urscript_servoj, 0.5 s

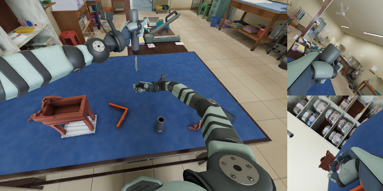R joints 61 43 111 58 19 -77 -22, 541 -160 928, -56 78 27, 80 59 -5, 0, tips 15 33 90, 16 43 92, 5 37 56, -8 35 50. L joints 132 3 53 79 -24 8 47, 527 -222 1232, -23 -97 7, -97 23 -4, 0, tips 29 -53 86, 17 -30 59, 5 -30 58, -7 -27 53. Torso joints 634. Base. Head -23 48. Camera 128 -32 1365, 62 -26 -75, -38 -92 0
servoj([1.0666, 0.7487, 1.9301, 1.0145, 0.3309, -1.3437, -0.3787]) # right
rq_move(255) # right
set_thumb([0.015, 0.033, 0.090]) # right
set_index([0.016, 0.043, 0.092]) # right
set_middle([0.005, 0.037, 0.056]) # right
set_ring([-0.008, 0.035, 0.050]) # right
servoj([2.2954, 0.0589, 0.9292, 1.3859, -0.4145, 0.1403, 0.8149]) # left
rq_move(255) # left
set_thumb([0.029, -0.053, 0.086]) # left
set_index([0.017, -0.030, 0.059]) # left
set_middle([0.005, -0.030, 0.058]) # left
set_ring([-0.007, -0.027, 0.053]) # left
set_torso([0.634])
set_base([0.000, 0.000, 0.0000])
set_head([-0.3941, 0.8371])

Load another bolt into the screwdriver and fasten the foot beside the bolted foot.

servoj([1.0815, 0.7485, 1.9286, 1.0135, 0.3361, -1.3559, -0.3686]) # right
rq_move(254) # right
set_thumb([0.015, 0.034, 0.089]) # right
set_index([0.017, 0.040, 0.090]) # right
set_ring([-0.008, 0.036, 0.049]) # right
servoj([2.2987, 0.0591, 0.9284, 1.3855, -0.4126, 0.1362, 0.8153]) # left
set_thumb([0.029, -0.055, 0.085]) # left
set_index([0.018, -0.038, 0.047]) # left
set_middle([0.005, -0.039, 0.048]) # left
set_ring([-0.008, -0.038, 0.044]) # left
set_base([0.000, 0.000, 0.0004])
set_head([-0.3919, 0.8371])
